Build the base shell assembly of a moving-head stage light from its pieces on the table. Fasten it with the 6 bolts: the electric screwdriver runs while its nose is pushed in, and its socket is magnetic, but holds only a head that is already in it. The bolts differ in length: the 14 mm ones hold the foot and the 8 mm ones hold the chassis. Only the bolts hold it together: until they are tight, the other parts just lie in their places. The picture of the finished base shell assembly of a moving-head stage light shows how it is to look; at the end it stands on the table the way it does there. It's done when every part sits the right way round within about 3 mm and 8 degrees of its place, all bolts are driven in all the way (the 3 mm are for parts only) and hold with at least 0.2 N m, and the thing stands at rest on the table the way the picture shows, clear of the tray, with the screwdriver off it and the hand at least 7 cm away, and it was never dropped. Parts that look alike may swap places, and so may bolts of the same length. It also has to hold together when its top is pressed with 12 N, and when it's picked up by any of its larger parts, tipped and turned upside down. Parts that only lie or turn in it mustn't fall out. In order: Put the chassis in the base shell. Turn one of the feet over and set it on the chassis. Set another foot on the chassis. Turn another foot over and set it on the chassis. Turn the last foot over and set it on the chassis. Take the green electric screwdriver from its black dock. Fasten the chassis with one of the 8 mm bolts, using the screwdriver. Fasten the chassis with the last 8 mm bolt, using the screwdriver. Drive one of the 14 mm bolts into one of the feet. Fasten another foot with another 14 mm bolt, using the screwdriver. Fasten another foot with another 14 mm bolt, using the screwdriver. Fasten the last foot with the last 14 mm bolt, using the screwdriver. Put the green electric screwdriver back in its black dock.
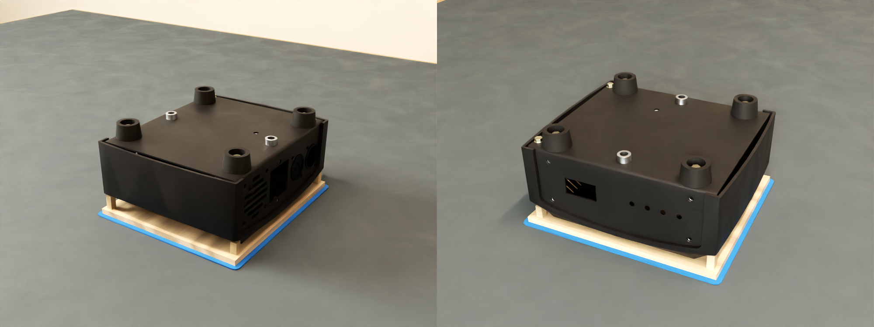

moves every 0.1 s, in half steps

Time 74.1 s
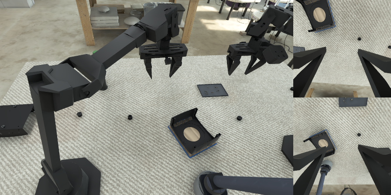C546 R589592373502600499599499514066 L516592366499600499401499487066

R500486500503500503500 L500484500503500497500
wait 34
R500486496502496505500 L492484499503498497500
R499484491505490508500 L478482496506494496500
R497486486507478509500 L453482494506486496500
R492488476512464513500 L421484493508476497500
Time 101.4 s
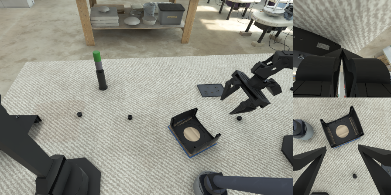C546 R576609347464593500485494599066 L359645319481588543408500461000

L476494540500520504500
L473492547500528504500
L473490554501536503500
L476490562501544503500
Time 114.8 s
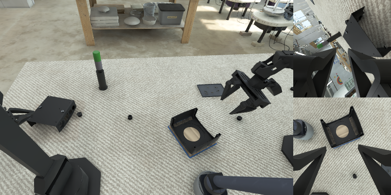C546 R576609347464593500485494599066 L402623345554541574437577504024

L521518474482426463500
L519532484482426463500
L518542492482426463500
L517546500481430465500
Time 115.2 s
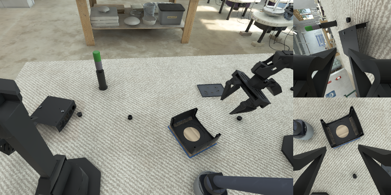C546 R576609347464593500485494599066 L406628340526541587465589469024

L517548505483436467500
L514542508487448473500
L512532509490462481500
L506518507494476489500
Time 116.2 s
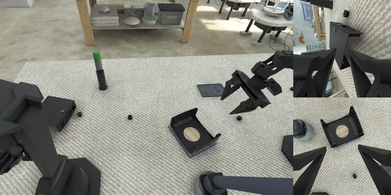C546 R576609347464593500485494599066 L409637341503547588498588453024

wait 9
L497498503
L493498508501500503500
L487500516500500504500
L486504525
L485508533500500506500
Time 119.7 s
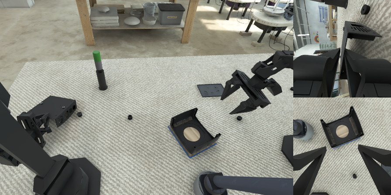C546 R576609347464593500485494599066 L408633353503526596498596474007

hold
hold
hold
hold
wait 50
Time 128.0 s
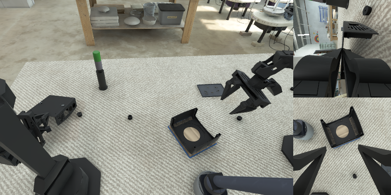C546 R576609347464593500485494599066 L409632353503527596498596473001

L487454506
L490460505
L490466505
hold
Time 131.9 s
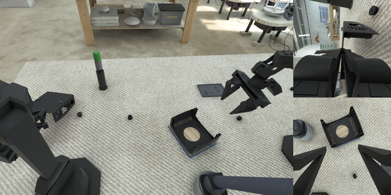C546 R576609347464593500485494599066 L408627353503527596496596473001

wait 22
L492484503
L497488501508498501500
L501488498516498498500
L500482494525498497500
L502476490532500495500
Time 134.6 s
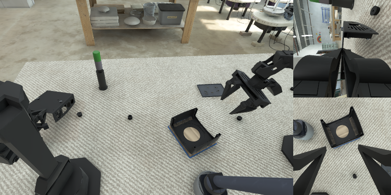C546 R576609347464593500485494599066 L409626353503522598496598478001

L507468488538502496500
L518464488538506496500
L536462490531516497500
L552464494522526500500
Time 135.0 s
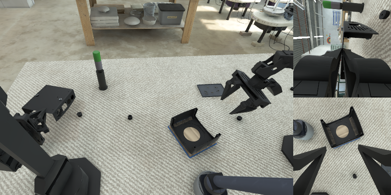C546 R576609347464593500485494599066 L410623351506506600497600494001

L565468498512536502500
L575470501505542504500
L583470502502546505500
L585470503502548507500
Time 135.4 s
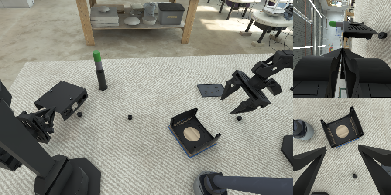C546 R576609347464593500485494599066 L422619351527501596498600499001

L585472501502548507500
L587472502502548505500
L587474502502548505500
L587474502502548505500
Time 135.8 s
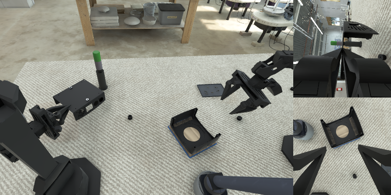C546 R576609347464593500485494599066 L437616351552503585496600498001

L585478503502546505500
L582480504500546504500
L581482506500544504500
L583484507499544502500
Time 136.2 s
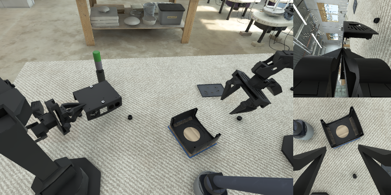C546 R576609347464593500485494599066 L450615351570505571495600497001

L585484507501544503500
L584482509502544501500
L584482511502544501500
L584482511502544501500
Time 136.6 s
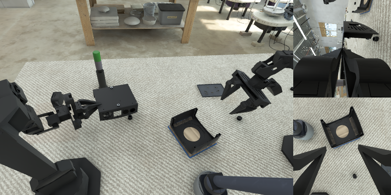C546 R576609347464593500485494599066 L466614351588508548493600496001

L586482512502544501500
L586480512502544501500
L586480512503544499500
L586480512503544499500
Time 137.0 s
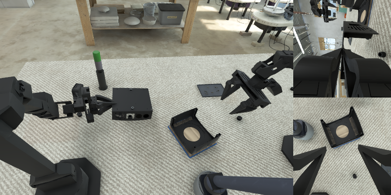C546 R576609347464593500485494599066 L480613351597510523491600497001

L588480511501544498500
L591480510501546498500
L591480508501546498500
L590480507501546498500
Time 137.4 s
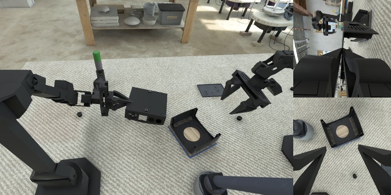C546 R576609347464593500485494599066 L494612351599511497489599497001

L590480507501546498500
L590482507501546498500
L592484506501546496500
L594486507501546496500
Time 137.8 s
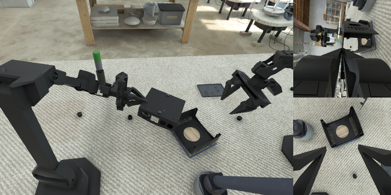C546 R576609347464593500485494599066 L507612351596511475488599498001

L594484507501546496500
L594484507501546498500
L592484506501546498500
L593484504501546496500
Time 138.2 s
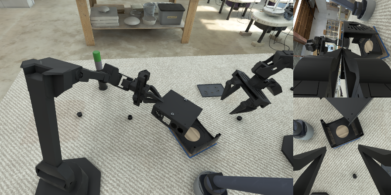C546 R576609347464593500485494599066 L523613352585512448486599500001

L593484504501546496500
L593484504500546496500
L588486504501544496500
L578488503501540496500
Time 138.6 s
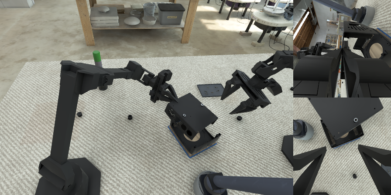C546 R576609347464593500485494599066 L536613352571512431485599501001

L563490503502530494500
L544492502502522494500
L526494504
L513492505
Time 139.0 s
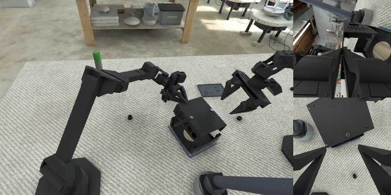C546 R576609347464593500485494599066 L545616352558512420485599503001

hold
hold
L504476501
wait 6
L504478501
L502484501500500494500
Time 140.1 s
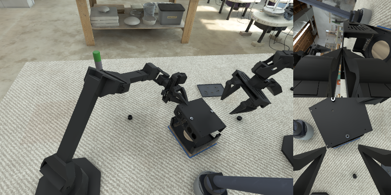C546 R576609347463593500485494599066 L546618353557512419485599504001

L501488503
L501492503
L501494503498498493500
L500494504
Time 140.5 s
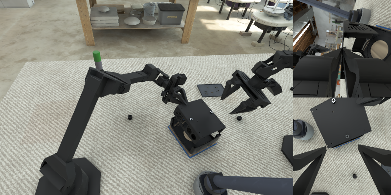C546 R576609347463593500485494599066 L546619353557512419485599504001

L500492504
L500488504
L500486504
hold
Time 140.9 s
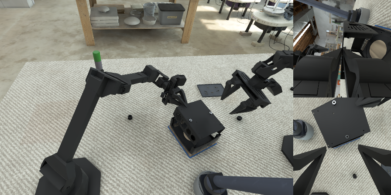C546 R576609347463593500485494599066 L546621353557511419486599503001

hold
hold
L502480505500498494500
hold
hold
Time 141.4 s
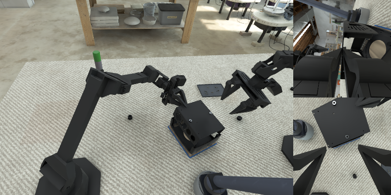C546 R576609347463593500485494599066 L546621353557511419486599503001

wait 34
L501478503
L501482503
L501484503
L504490501
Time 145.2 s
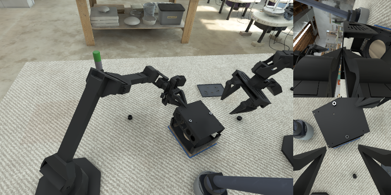C546 R576609347463593500485494599066 L546622353557511419486599503001

L504492500
L506482496501500492500
L507470492503500493500
L509478488498502493500
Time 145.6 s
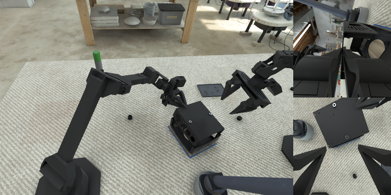C546 R576609347463593500485494599066 L546623352557511419487599504001

L507490488494502493500
L507492494493502491500
L504496501491500490500
L504490501493500491500
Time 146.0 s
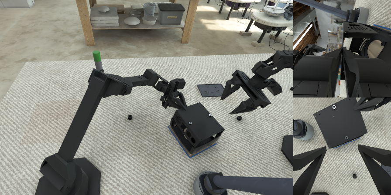C546 R576609347463593500485494599066 L546625352557507418488599500001

L506484502494500489500
L506480502
hold
hold
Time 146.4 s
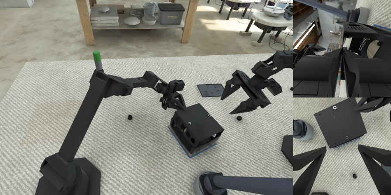C546 R576609347463593500485494599066 L546626352558504418489599498001

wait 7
L506474500500502494500
L507474503
L509474505
L510474508503502493500
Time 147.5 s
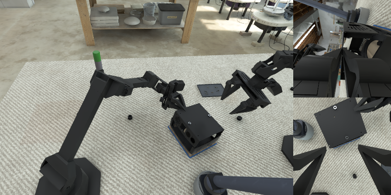C546 R576609347463593500485494599066 L546626352557504418489599497001

L509474510504500491500
L507476509502500488500
L502482507503500486500
L499486504504498484500
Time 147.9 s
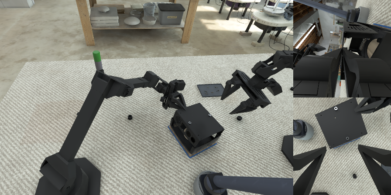C546 R576609347463593500485494599066 L546627353557503418491600498001

L497488503505498483500
L496492505505498481500
L496494505503498482500
L497496503502498484500
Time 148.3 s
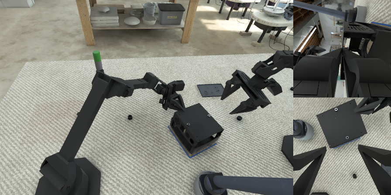C546 R576609347463593500485494599066 L545628353557502418497600501001

L497496503
L497498501
L499500502
L501500503
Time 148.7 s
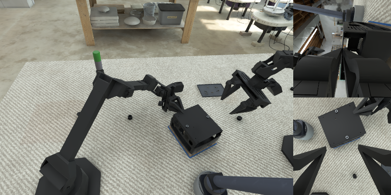C546 R576609347463593500485494599066 L545631353557501418501600501001

L500498504
L500494504
hold
hold
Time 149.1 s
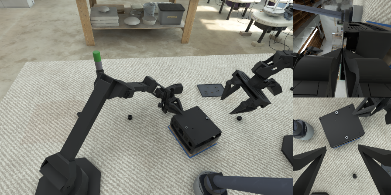C546 R576609347463593500485494599066 L545633352557500418501600501001

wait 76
R498486499500498504496
R500488500502496507500
R502492501498492510489
R505504504498488512500
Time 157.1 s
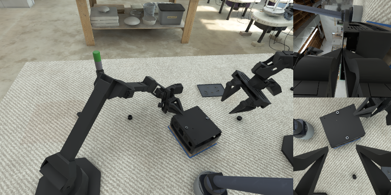C546 R576609346463593499483494598058 L545633352557500418501600501001

R507514505495482513485
R507526505493478512500
R506534500491474512481
R506538500489474511500
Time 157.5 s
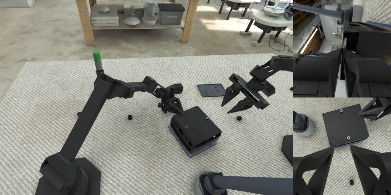C546 R578615347459591491469496595029 L545633352557500418501600501001

R506542500489474511481
R506542500489474513500
R507546498486470514491
R508552497484464513500
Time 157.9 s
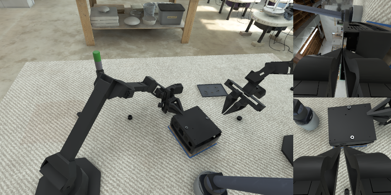C546 R579621346457588480455498589006 L545633352557500418501600501001

R510558497483460515495
R512562496482458514500
R511556498483460515500
R504542501486468514500
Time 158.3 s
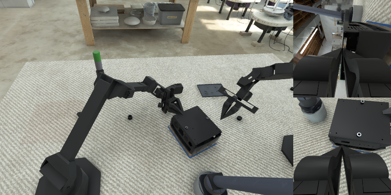C546 R581633346458582461432500573000 L545633353557500418501600501001

R499526504491478512500
hold
R492498503
R492492503499500504500
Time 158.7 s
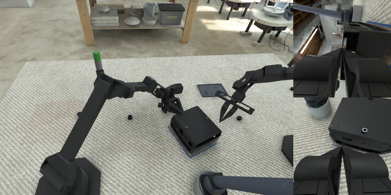C546 R582637346460579453425500566000 L545633353557500418501600501001

hold
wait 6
R492490505
R488492504
R484494502
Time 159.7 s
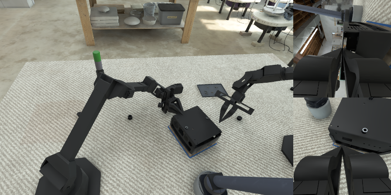C546 R582638346460578453425501566000 L545633353557500418501600501001

R478498500502500505500
R473502498
R470506495
R468506494500498504500
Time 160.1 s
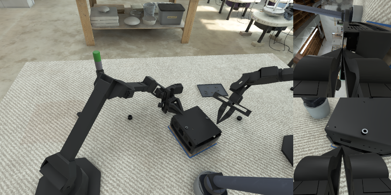C546 R580639345459578453425501566000 L545633353557500418501600501001

R470502495
R472498495500500504500
R474494494
R476490495
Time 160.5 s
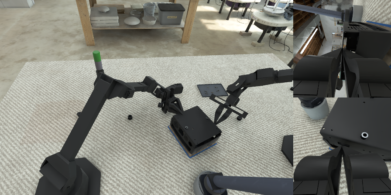C546 R577641344460578452424501565000 L545633353557500418501600501001

R476488495
R478488496500500504500
R480488496
hold
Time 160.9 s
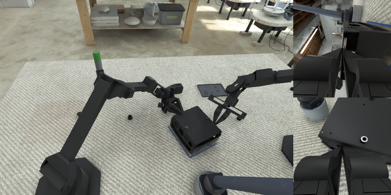C546 R575641343460578452424501565000 L545633353557500418501600501001

hold
hold
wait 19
L502486505501498496514
L502486505501498496508
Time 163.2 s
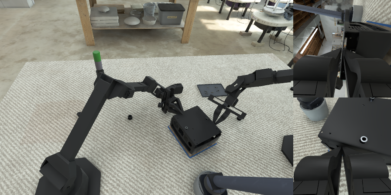C546 R575641343460578452424501565000 L545633353557500418501600501007

hold
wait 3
L500486504
L496484509503500497500
L492484516
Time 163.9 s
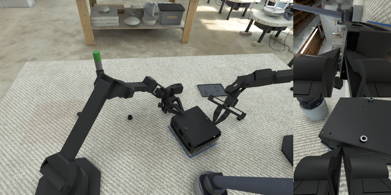C546 R575641343460578452424501565000 L545633353557500418501600501008

L485484528
L474482539
L463482552503498497500
R486486497 L450480558506496500503
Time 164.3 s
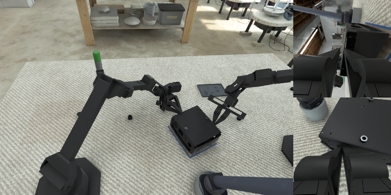C546 R575641343460578452424501565000 L542633356556500417500600501008

R491492495 L431468555513492505500
R494498493499498504500 L415456548523488513505
R495504492 L396444530532486523500
R497508492 L381440518540486530505
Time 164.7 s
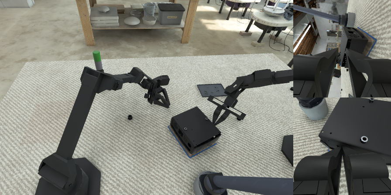C546 R575643343460578452424501565000 L528630363560514421489599509020

R496508494 L367450511541486538500
R496508494 L359460509542484542505
R495508496 L356470506543484545500
R495508496 L357480504542484546505
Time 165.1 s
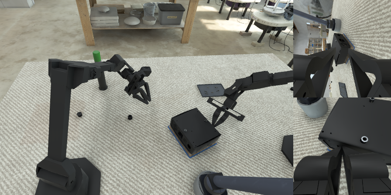C546 R576645343460578451424501565000 L505627364559543432465590527030

R496508499 L357490502542484546500
R499506502501502503500 L357496502542484546504
R506494507501502503500 L359500505542484546500
R511482511502500505514 L359504505544484547500
